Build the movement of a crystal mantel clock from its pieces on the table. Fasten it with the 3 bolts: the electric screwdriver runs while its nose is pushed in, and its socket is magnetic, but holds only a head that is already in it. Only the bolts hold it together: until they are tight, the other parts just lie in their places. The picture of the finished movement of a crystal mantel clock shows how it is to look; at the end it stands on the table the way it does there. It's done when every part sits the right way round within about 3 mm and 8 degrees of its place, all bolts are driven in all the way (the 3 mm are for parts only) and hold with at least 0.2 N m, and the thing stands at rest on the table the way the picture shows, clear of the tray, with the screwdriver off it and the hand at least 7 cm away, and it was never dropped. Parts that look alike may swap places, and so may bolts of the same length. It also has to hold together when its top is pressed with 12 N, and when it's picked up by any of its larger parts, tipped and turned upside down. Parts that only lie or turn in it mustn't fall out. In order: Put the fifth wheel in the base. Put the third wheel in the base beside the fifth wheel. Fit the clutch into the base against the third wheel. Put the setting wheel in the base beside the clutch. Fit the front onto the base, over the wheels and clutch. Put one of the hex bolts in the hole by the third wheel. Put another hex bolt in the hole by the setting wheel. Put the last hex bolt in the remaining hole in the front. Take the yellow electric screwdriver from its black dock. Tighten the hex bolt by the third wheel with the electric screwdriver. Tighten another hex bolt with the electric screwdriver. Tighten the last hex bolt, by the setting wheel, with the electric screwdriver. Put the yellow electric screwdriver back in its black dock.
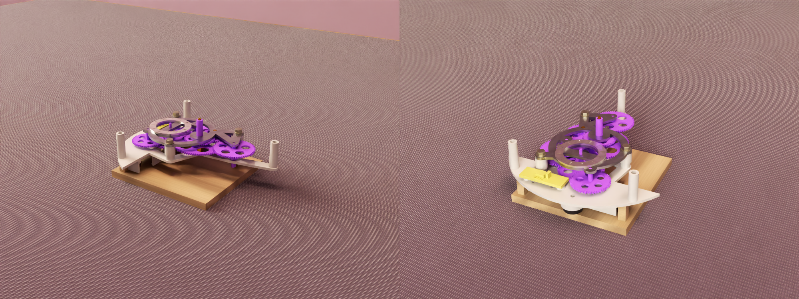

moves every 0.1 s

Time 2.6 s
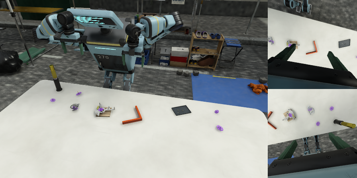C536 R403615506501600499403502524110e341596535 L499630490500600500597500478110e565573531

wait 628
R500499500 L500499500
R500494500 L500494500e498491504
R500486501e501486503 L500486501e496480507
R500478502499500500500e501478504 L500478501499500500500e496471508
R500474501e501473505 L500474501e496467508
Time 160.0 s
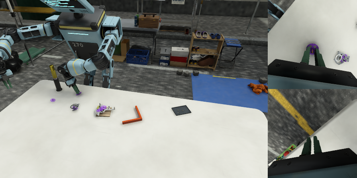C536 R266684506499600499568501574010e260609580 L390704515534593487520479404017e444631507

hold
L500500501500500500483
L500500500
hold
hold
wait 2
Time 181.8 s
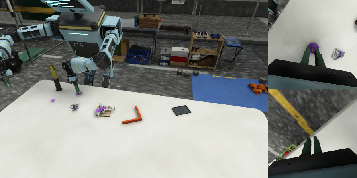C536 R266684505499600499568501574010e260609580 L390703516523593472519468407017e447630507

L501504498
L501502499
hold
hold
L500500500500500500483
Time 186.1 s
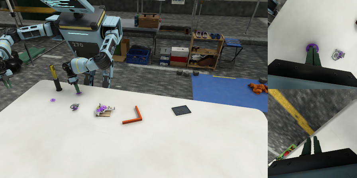C536 R266684505499600499568501574010e260609580 L390703515523593472519468407001e448630507

L500483499e500488496
L502480497499496501500
L506481495498491503500
L511486490498485506500
L516492487498479508500
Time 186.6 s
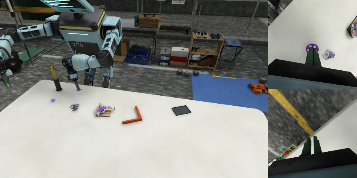C536 R266684506499600499568501574010e260609580 L393694513522594473533467411001e452625505

L519496485497475509500
L519497484497473509500
L519498484497473509500e528501502
L519499485497473508500
L518498485497473508500
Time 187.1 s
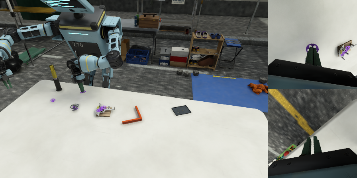C536 R266684506499600499568501574010e260609580 L404693504518596478579473446001e468627505

L518498485498473508500
L518497485498473508500
L518497485498472508500
L518497484498472507500e522499505
L518498484499473507500
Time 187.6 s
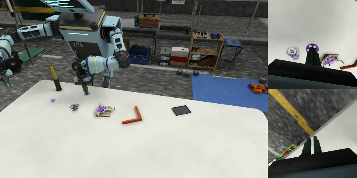C536 R266684506499600499568501574010e260609580 L413691496514597483598484490001e482628508

L518497484499473507500
L518497485499472507500
L519497484499472506500
L520497484500473506500
L519497483500473506500e516497507
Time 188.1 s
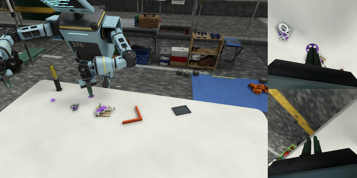C536 R266684505499600499568501574010e260609580 L423689487509599488591497542001e493629513

L519497483500472505500
L518497484500472505500
L518499485500472505500
L518498484501472504500
L518498484501472504500
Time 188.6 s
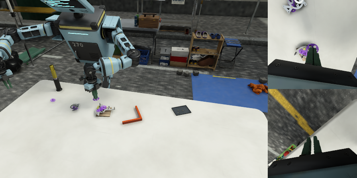C536 R266684506499600499568501574010e260609580 L434688477505600493551503586001e499629516

L519499484501472504500e509497504
L519499484501472504500
L518499484501472503500
L518500485502472503500
L518500485502473503500
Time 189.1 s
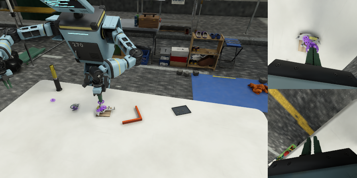C536 R266684505499600499568501574010e260609580 L443688469501600497504503600001e503629518

L517502486502474503500
L514506489502479502500
L509512492501487501500
L504515495500493500500e499502500
L502515499
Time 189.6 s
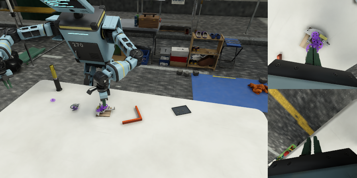C536 R266684506499600499568501574010e260609580 L450693463499600500471499596001e504630519

L501510500
L500506500
L500503500
hold
hold
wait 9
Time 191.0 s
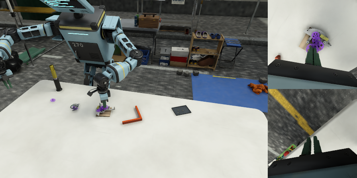C536 R266684506499600499568501574010e260609580 L450695463499600500471500596001e503631519

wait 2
L500500500500500501500
L500501499501500502500
L501502499503501504500
L501504499505501505500
L501505500506500505500
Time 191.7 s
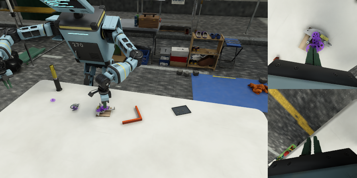C536 R266684506499600499568501574010e260609580 L450696463493600504472494596001e503632520

L500506500504500504500
L499505500
L500504501
L500503501
L501502500
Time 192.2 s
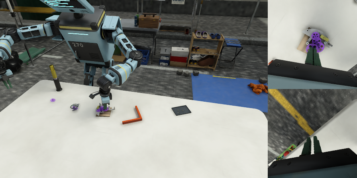C536 R266684506499600499568501574010e260609580 L450699463490599508472490596001e503633520

hold
hold
L501500499499500499500
L500500499497500497500
L499500499495500496500
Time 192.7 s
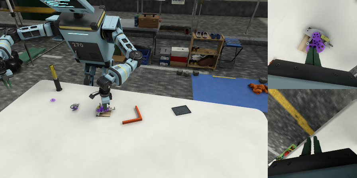C536 R266684505499600499568501574010e260609580 L450699463492600506472492596001e503633520

L498501500495500496500
L499501501495500497500
L499500502497500498500
L500500501
hold
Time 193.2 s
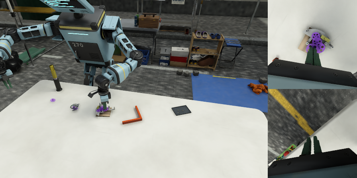C536 R266684506499600499568501574010e260609580 L450699463497600499472500596000e503633520

hold
hold
hold
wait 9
L500500500500500500514
L500500500500500500512
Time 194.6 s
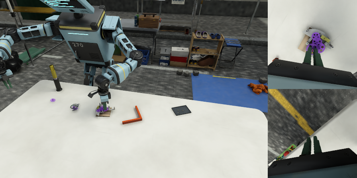C536 R266684506499600499568501574010e260609580 L450699463497600499472500596014e503633520

hold
hold
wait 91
R500500500500500500537
R503501500500503500500 L500498500
R507501499500507500500 L500495500
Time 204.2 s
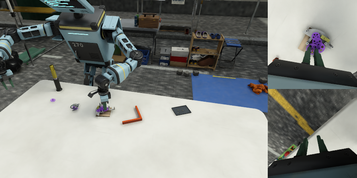C536 R267684506499600499570501571038e260609580 L450699463497600499472500596012e503633520

R515503498500513500500 L500490500
R523504498500521500500 L501486499
R528505497500526500500 L508484497
R530505496500528500500 L519484495500500499500
R532505496500529500500 L531487493
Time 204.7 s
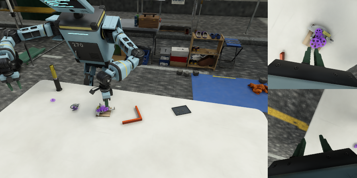C536 R279686504499600500592501540047e262610577 L454692462497600499472500596012e506630521

R533504496500529500500 L541493491e516489508
R532505497500529500500 L547496489
R531506497500529500500e508500487 L549496487500500499500
R531505497500529500500 L550495487
R531504495500529500500 L550495488501500499500
